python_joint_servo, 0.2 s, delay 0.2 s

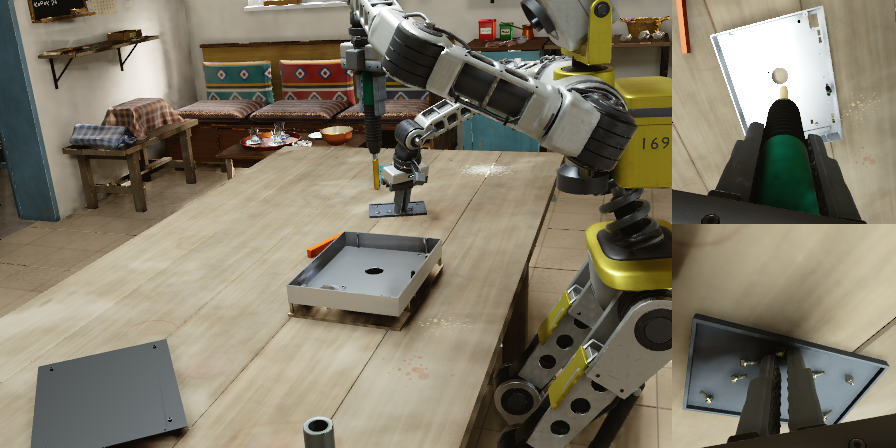R joints 67 76 -90 102 -117 67 -95, 416 -437 17, 17 -20 -97, 77 64 0, 7. L joints 116 6 -85 74 -66 104 -59, 420 -21 365, 0 0 -100, -76 65 0, 31. Torso joints 367. Base. Camera 238 1359 647, 18 -92 -34, -98 -16 -7
right.servo_j([1.162, 1.322, -1.566, 1.780, -2.039, 1.168, -1.664])
right.gripper.move(0.007)
left.servo_j([2.032, 0.112, -1.482, 1.288, -1.155, 1.822, -1.021])
left.gripper.move(0.031)
torso.move(0.367)
base.move(0.000, 0.000, 0.000)

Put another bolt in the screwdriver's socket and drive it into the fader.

right.gripper.move(0.000)
left.servo_j([2.034, 0.111, -1.480, 1.286, -1.154, 1.824, -1.021])
left.gripper.move(0.000)
base.move(0.000, 0.000, -0.001)
